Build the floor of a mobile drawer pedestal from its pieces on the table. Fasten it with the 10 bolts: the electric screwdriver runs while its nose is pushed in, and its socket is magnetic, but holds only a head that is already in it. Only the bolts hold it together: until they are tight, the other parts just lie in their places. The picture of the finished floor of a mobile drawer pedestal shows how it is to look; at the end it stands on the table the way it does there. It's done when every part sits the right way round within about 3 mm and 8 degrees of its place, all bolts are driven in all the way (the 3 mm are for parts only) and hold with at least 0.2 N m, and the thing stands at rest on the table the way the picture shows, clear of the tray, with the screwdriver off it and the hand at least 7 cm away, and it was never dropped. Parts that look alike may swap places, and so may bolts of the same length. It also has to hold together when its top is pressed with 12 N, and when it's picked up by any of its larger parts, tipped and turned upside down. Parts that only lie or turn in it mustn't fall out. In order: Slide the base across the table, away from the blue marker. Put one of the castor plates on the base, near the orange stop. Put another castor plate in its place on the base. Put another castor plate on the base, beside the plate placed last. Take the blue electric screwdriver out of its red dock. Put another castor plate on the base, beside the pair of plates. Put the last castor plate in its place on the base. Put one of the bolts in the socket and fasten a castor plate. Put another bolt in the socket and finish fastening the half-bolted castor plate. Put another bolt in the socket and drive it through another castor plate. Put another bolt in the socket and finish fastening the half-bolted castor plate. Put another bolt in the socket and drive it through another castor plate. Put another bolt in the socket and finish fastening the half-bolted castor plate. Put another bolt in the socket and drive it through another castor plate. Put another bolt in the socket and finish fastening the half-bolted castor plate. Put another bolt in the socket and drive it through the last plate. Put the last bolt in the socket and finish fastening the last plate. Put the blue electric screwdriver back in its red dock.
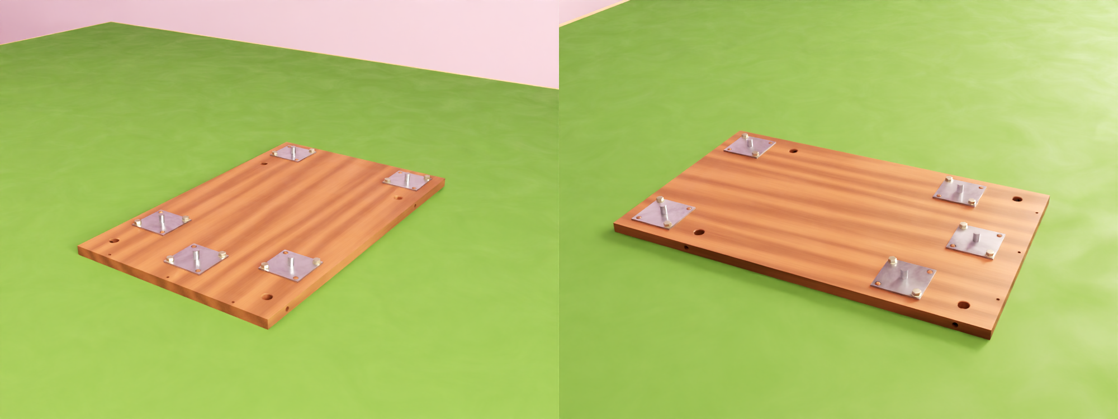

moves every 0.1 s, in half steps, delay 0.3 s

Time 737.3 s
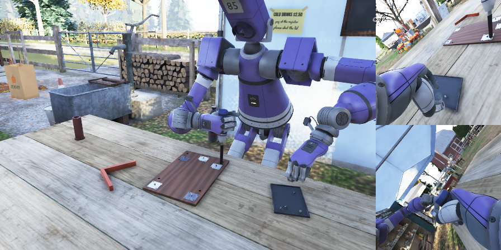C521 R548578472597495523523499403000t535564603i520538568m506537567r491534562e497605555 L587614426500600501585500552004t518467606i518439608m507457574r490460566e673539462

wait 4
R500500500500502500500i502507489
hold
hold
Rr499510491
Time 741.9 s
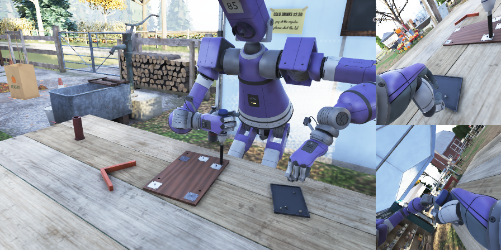C521 R548578471597495522522499403000t535564603i520538568m506537567r491534562e498606555 L587614426500600501585500552004t518467606i518439608m507457574r490460566e673539462

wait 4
Ri501507489
hold
hold
hold
Rm501507491
hold
hold
hold
Rm500507491r499510491
hold
hold
Ri502507490
Rr499510492
hold
hold
hold
Ri501507490
hold
hold
hold
Ri500507490
Rm499507491
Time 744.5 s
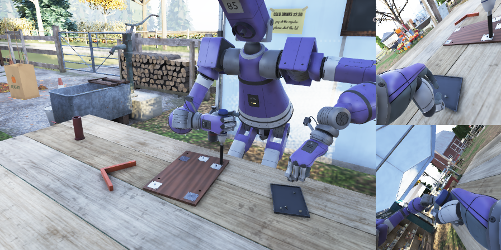C521 R548578471597495522522498403000t535564603i520538568m506537567r491533562e498606555 L587614426500600501585500552004t518467606i518439608m507457574r490460566e673539462

hold
hold
R501500501m500507491
R501502501
R500504500
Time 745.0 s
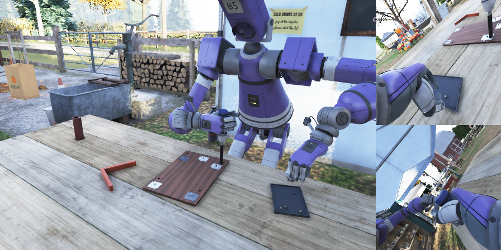C521 R548578471597495522522499403000t535564603i520538568m505537567r491534562e498606555 L587614426500600501585500552004t518467606i518439608m507457574r490460566e673539462

R500504500
hold
R501502501
R500504500i501507489
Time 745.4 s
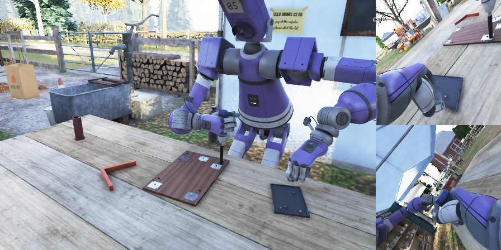C521 R548578471597495522522499403000t535564603i520538568m505537567r491534562e498606555 L587614426500600501585500552004t518467606i518439608m507457574r490460566e673539462

R500498500
R500498500
Rm501507491
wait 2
Rr499511493
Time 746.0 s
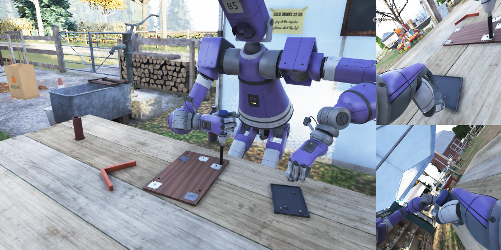C521 R548579472597495522522499403000t535564603i520538568m505537567r491534562e498606555 L587614426500600501585500552004t518467606i518439608m507457574r490460566e673539462

Ri502507490m500507491
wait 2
R501502501
R501510501r499510492
R500518500i501507490
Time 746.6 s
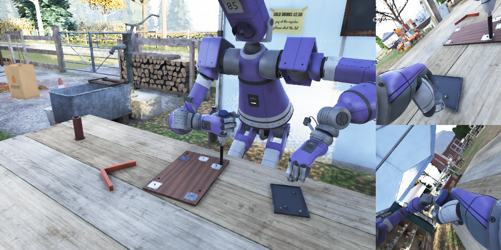C521 R548579472597495522522499403000t535564603i520538568m506537567r491534562e498606555 L587614426500600501585500552004t518467606i518439608m507457574r490460566e673539462

R500520500
R500516500
hold
Ri500507490m499507491
